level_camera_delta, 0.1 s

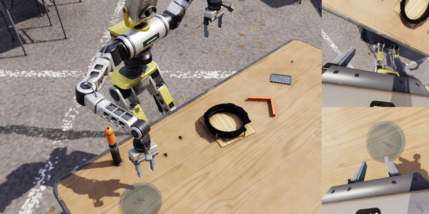R -144 1061 750, 1 98 -22, -83 -11 -55, 52. L 207 824 1431, -1 100 0, -67 -1 -74, 110. Base. Camera 1188, -5 68 73, 100 8 0

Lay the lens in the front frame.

R491509480498518496500 L500500500500500500500
